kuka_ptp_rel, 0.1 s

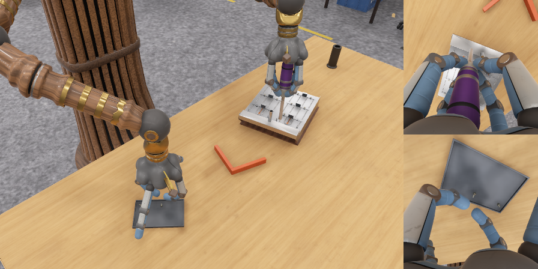R joints 45 82 -115 85 84 -64 -164, 719 -304 793, -1 0 -100, -89 -45 1, 12, tips 0 -16 163, 146 0 157, 0 16 163, -146 0 158. L joints 41 61 -73 96 58 -96 125, 766 182 966, 18 -11 -98, -18 -98 7, 19, tips 0 20 176, 21 0 177, 0 -19 177, -17 0 177. Torso joints 366. Base. Camera 1260 -660 1630, -53 51 -68, 69 72 0

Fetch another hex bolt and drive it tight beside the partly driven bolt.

R: PTP_REL {A1 -0.02, A2 -0.07, A3 -0.04, A4 -0.05, A5 -0.06, A6 0.06, A7 0.01}
R: GRIP(12.7)
L: PTP_REL {A1 -0.40, A2 1.59, A3 -0.43, A4 -3.21, A5 1.05, A6 -0.79, A7 -1.49}
L: GRIP(3.9)
L: SET_thumb({thumb_x 0.0, thumb_y 0.3, thumb_z 1.5})
SET_torso({t1 1.0})
